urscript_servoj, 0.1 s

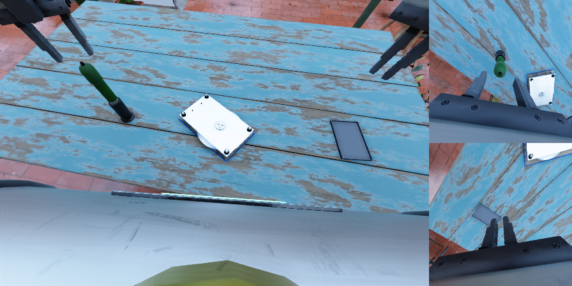R joints 84 66 -63 114 97 -111 89, 381 -299 1033, 0 0 -100, 65 76 0, 13. L joints 107 69 -96 102 99 -98 -122, 418 347 1012, -1 -2 -100, 41 -91 1, 56. Torso joints 390. Base. Head 4 64. Camera 102 4 1241, 44 3 -90, 7 -100 0
servoj([1.4660, 1.1508, -1.1023, 1.9851, 1.6843, -1.9331, 1.5463]) # right
rq_move(225) # right
servoj([1.8620, 1.1976, -1.6758, 1.7830, 1.7266, -1.7108, -2.1241]) # left
rq_move(125) # left
set_torso([0.390])
set_base([0.000, 0.000, 0.0000])
set_head([0.0703, 1.1180])

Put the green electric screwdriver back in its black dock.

servoj([1.9449, 1.1767, -1.6932, 1.7532, 1.7713, -1.7668, -2.1273]) # left
set_base([0.000, 0.000, 0.0004])
